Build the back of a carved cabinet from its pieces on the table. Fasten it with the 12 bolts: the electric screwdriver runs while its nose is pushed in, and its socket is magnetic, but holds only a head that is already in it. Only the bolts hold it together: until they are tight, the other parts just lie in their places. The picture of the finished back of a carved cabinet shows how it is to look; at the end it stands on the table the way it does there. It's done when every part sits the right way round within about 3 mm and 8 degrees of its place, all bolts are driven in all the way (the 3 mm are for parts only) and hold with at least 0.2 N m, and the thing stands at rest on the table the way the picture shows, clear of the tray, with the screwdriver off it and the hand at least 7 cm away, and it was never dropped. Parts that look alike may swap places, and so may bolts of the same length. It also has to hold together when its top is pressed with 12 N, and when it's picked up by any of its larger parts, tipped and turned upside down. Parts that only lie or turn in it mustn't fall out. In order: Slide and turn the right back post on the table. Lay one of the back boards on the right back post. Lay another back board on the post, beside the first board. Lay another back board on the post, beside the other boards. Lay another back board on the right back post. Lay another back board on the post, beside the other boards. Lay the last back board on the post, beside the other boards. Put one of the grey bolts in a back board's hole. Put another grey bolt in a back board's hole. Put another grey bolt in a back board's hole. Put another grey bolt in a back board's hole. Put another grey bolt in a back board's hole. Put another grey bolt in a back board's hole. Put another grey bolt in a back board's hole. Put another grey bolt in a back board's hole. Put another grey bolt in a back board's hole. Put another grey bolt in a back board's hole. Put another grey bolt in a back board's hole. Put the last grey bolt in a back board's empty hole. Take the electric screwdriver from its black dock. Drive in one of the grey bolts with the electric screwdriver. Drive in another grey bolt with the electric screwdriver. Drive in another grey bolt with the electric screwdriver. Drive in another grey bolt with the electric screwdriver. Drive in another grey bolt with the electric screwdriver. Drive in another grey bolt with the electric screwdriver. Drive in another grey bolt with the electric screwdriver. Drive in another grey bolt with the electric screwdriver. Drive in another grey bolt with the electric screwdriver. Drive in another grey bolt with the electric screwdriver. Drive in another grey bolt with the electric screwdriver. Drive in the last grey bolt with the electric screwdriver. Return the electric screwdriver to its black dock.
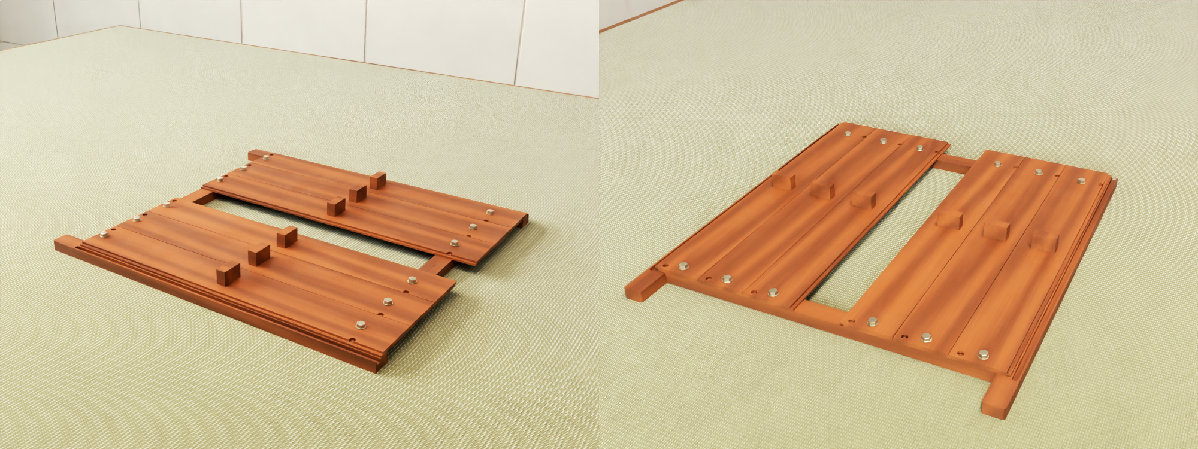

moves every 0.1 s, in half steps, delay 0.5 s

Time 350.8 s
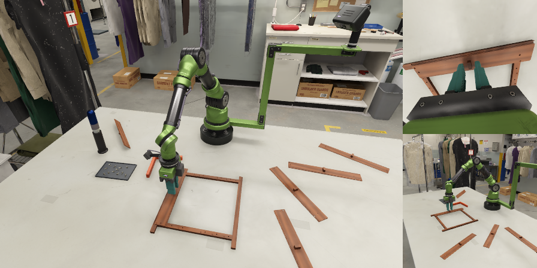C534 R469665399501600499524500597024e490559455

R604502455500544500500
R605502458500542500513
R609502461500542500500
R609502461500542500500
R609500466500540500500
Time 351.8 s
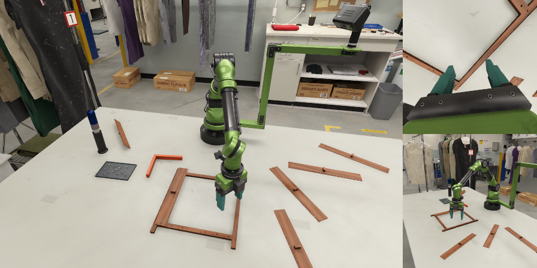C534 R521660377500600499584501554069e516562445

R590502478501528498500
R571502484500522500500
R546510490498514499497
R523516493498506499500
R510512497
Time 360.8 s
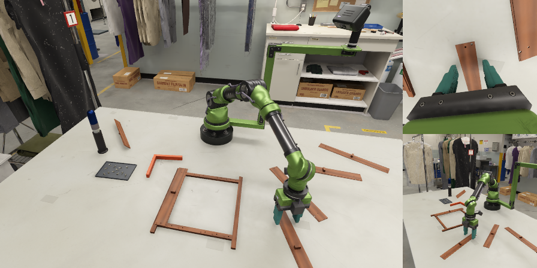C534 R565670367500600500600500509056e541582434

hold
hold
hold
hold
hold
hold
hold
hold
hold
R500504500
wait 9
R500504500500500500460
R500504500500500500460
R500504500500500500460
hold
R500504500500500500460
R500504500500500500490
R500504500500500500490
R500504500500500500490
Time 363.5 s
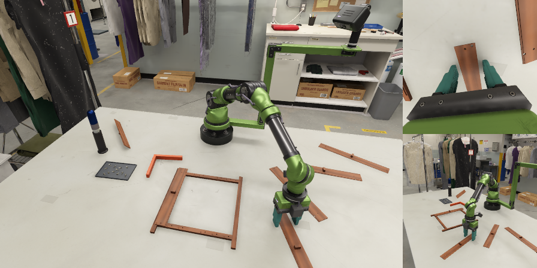C534 R565673367500600500600500509056e541583434

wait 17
R496500507
R488492517
R477488530
R470492543500500500490
R467498548500502500490
R469502547500500500490
R475504536502500501500
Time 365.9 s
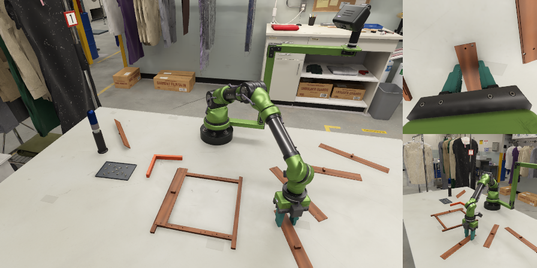C534 R564673367500600499600500509039e541583434

R483508524502500501520
R489506513
hold
hold
hold
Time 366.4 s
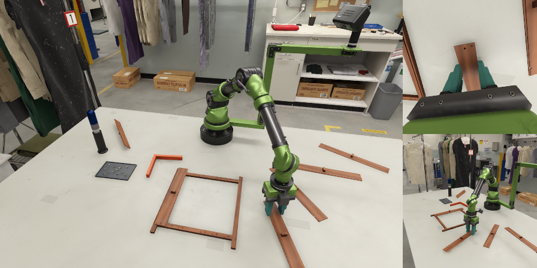C534 R557672378500600499600500509036e537572440

hold
hold
hold
hold
hold
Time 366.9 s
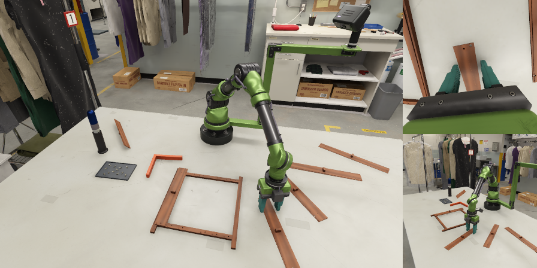C534 R554673381500600500600500509055e536570441

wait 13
R500496500
R500480500
R499464496500508500500
R501456484500530500500
R503462473500552500493
R503470467500566500500
R504480463500574500479
R505486461500576500500
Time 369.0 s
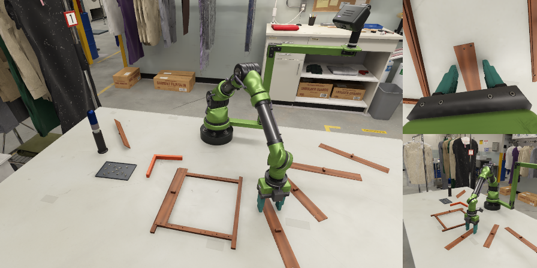C534 R554671381500600500600500509056e536569442

R506488464500576500492
R504490463500576500500
R504492463498574499500
R502494465498572499500
R501494466500568500500
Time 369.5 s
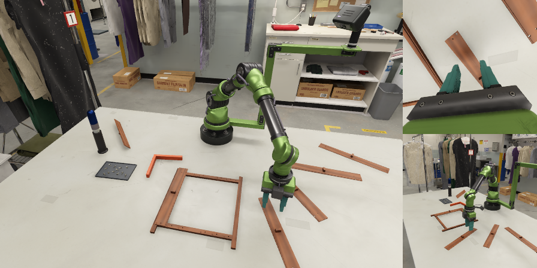C534 R555662374500600500593500462038e539570442

R502498471500558500500
R501500477500546500500
R501502484500534500500
R500502487500522500500
hold
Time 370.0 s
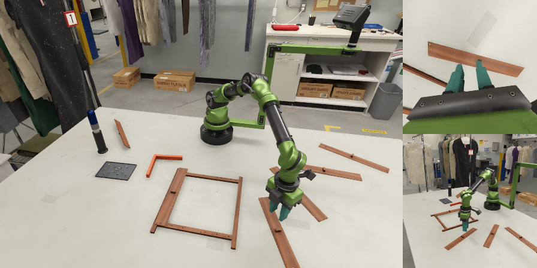C534 R556660365501600500547499412030e543578437

hold
hold
hold
hold
hold
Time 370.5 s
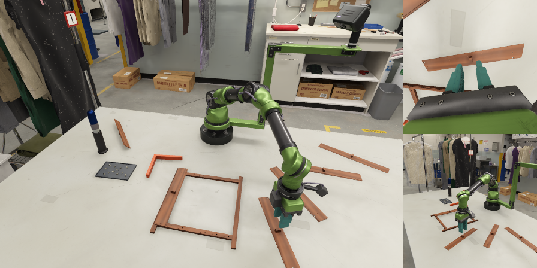C534 R557660359500600500510500401030e544586434

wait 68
R500502500
R498514499
R499528497497500501500
R499536497
R500538500
R500534500
R500528500
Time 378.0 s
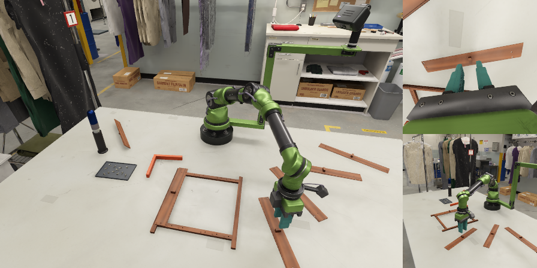C534 R556660359501600500510500400030e544586433

R500520500
R498516499
hold
hold
R500500500500500500471
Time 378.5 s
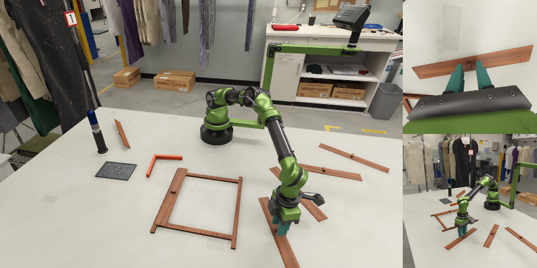C534 R556669358500600499510499400030e545589432

hold
hold
hold
hold
hold
hold
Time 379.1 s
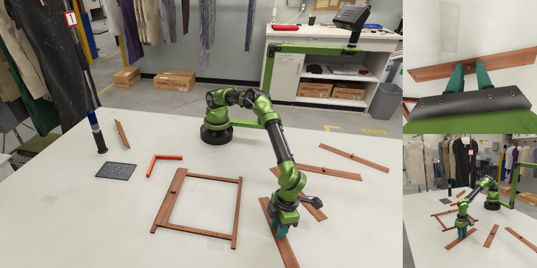C534 R556672358500600499510499400030e545590432

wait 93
R500496500
R498478499
R490460503500494500500
R465446509500472500500
R437446518500452500500
R414462528500434500500
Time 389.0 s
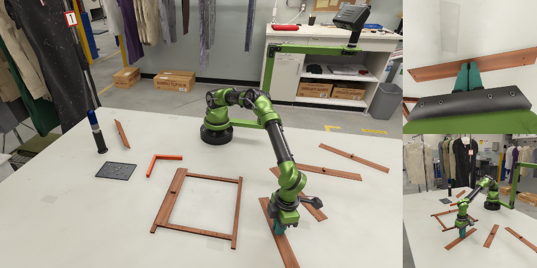C534 R556672358500600499510499400007e545590432

R408482534502424501500
R407494536501420503500
R409496536499420502500
R414498540500418500500
R415498543500418500500
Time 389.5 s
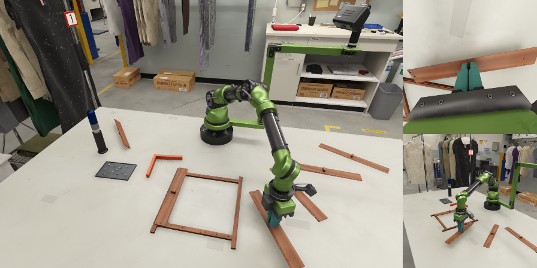C534 R549662360500600498528498404007e540581435

R420500542500420500500
R422500541500420500500
R425500540502418501500
R428500539502418501500
R429500539500418500500
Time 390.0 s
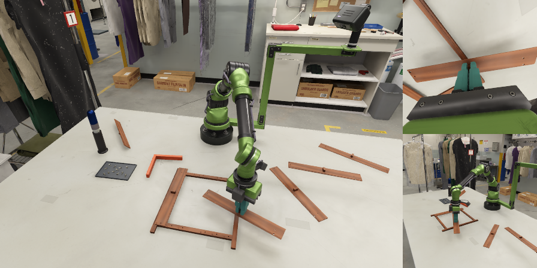C534 R525659370500600498585499447007e525567441

R429500541500420500500
R431502542500420500500
R433502540500420500500
R438502540500420500500
R443502537500424500500
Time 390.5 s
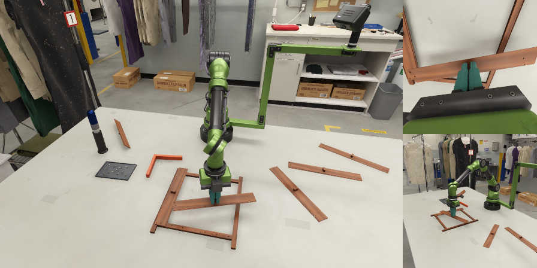C534 R504659381501600499598499519007e511561447

R451508532500434500500
R461514527500448500500
R476524515500468500500
R490526505500484500500
R497518501
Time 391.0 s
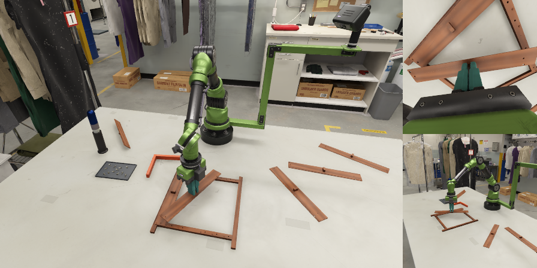C534 R486660392502600499560499580007e499557454

hold
hold
hold
hold
hold
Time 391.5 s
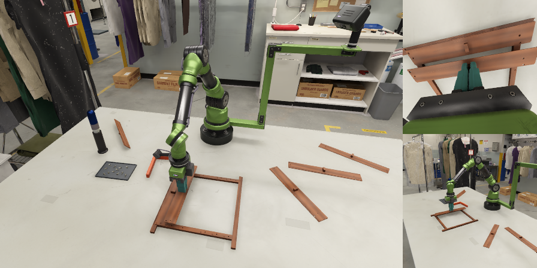C534 R477664397502600500524499597007e492558456

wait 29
R500502500
R499512502
R499522504501498503500
R499522502
R500516500
R500510500
R500506500
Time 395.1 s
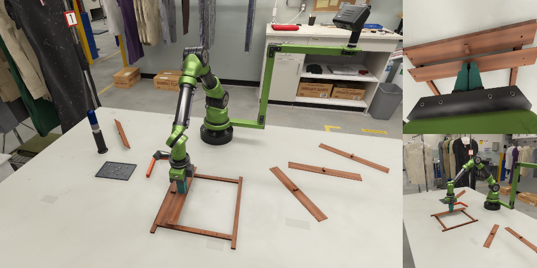C534 R477665397502600500523500597007e492558455

hold
R500502500
hold
hold
hold
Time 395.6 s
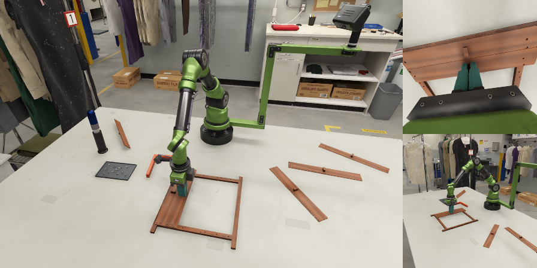C534 R477669397500600501523499597007e491560453

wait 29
R500502500500500500517
hold
hold
hold
hold
hold
hold
hold
hold
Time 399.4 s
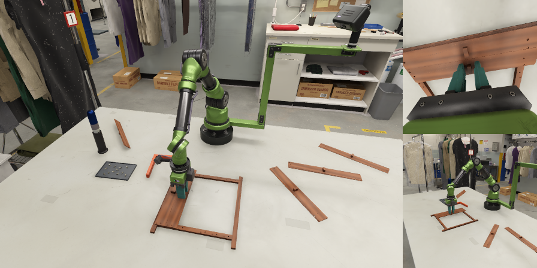C534 R477670397500600501523499597024e491560453

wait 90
R500498500
R500484500
R502468501
R521456501500514500500
R551450500500534500500
R582464501500554500500
R603486502500568500505
R609500504500574500500
R607502503500576500503
R603500502500578500500
